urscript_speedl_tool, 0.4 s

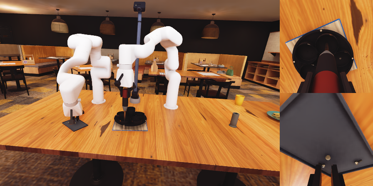R -399 446 821, -11 89 44, -96 1 -27, 14. L -77 265 813, 0 100 1, -93 0 36, 37. Camera 488, 1 30 95, 100 -4 0

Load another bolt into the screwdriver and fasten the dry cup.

speedl(in_tool([0.004, 0.005, 0.010, 0.00, 0.00, 0.00]), a=5) # right
rq_move(215) # right
speedl(in_tool([0.000, 0.000, 0.000, 0.00, 0.00, 0.00]), a=5) # left
rq_move(255) # left
